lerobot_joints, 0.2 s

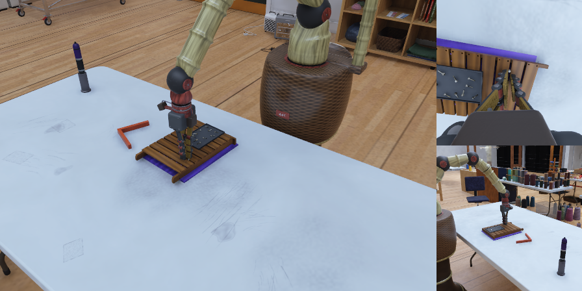R joints 13 34 37 72 1 36 -111, 650 -145 56, 1 0 -100, 99 13 1, 5. Torso joints 255. Base. Camera 1427 565 828, -66 -48 -58, -59 81 0
{"j1.pos": 13.4, "j2.pos": 34.3, "j3.pos": 37.0, "j4.pos": 71.9, "j5.pos": 0.5, "j6.pos": 36.4, "j7.pos": -111.0, "grip.pos": 4, "t1.pos": 254.8, "forward.pos": 0.0, "left.pos": 0.0, "turn_left.pos": 0.0}

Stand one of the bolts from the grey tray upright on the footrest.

{"j1.pos": 13.4, "j2.pos": 32.5, "j3.pos": 37.0, "j4.pos": 73.2, "j5.pos": 0.5, "j6.pos": 36.9, "j7.pos": -111.1, "grip.pos": 8, "t1.pos": 254.8, "forward.pos": 0.0, "left.pos": 0.2, "turn_left.pos": 0.0}
